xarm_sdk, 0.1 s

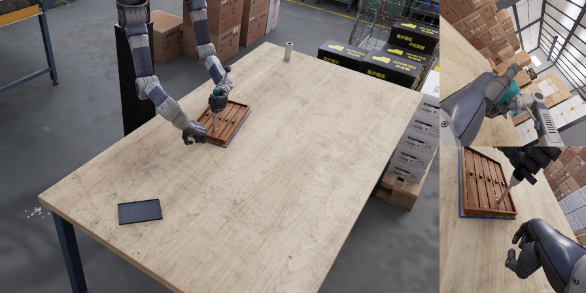R 519 -358 63, 0 0 -100, 48 88 0, 4, tips 18 33 106, 18 61 108, 6 44 75, -10 40 66, -21 39 60. L 491 -248 215, -29 -93 24, -96 29 -4, 0, tips 64 -97 78, 21 -39 84, 5 -32 74, -11 -29 66, -29 -47 76. Base. Camera 1277 -1450 1115, -40 68 -62, 83 55 7
right.set_servo_cartesian([518.9, -358.2, 62.5, -180.0, 0.1, 151.4])
right.set_gripper_position(33)
right.move_thumb(17.5, 33.5, 106.3)
right.move_index(18.3, 60.8, 107.9)
right.move_middle(6.3, 43.7, 74.6)
right.move_ring(-9.6, 40.0, 66.3)
right.move_little(-21.2, 39.1, 59.6)
left.set_servo_cartesian([490.7, -248.2, 214.9, -8.7, -76.2, 81.6])
left.set_gripper_position(0)
left.move_thumb(64.5, -96.7, 77.9)
left.move_index(21.1, -39.3, 84.1)
left.move_middle(5.3, -31.6, 73.9)
left.move_ring(-10.7, -28.8, 66.3)
left.move_little(-28.9, -47.3, 75.9)
base.move(0.0, 0.0, 0.0)

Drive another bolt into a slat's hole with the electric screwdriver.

right.set_servo_cartesian([519.0, -358.4, 62.4, -180.0, 0.1, 151.4])
right.set_gripper_position(36)
right.move_thumb(17.2, 33.8, 106.4)
right.move_index(18.1, 60.0, 107.7)
right.move_middle(6.3, 43.8, 74.7)
right.move_ring(-9.6, 40.0, 66.4)
right.move_little(-21.1, 39.1, 60.4)
left.set_servo_cartesian([491.1, -247.7, 212.9, -7.8, -76.3, 80.8])
left.move_thumb(64.7, -95.4, 79.7)
left.move_index(21.4, -39.4, 78.2)
left.move_middle(5.6, -33.6, 68.0)
left.move_ring(-10.8, -30.4, 63.6)
left.move_little(-28.9, -46.7, 74.2)
base.move(0.1, -0.2, 0.0)
